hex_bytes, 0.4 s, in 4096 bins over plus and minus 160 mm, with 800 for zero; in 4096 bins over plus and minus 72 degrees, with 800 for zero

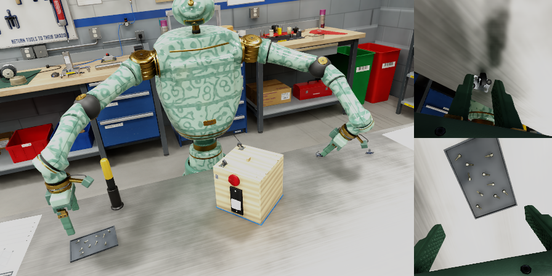R -480 614 713, -1 100 0, 27 1 -96, 105. L 456 700 1128, -48 81 33, -57 0 -82, 25. Base. Camera 730, -4 46 89, 100 9 0

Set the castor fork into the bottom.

8008008008008008000BC80E7F88AF800800800C5F800800800
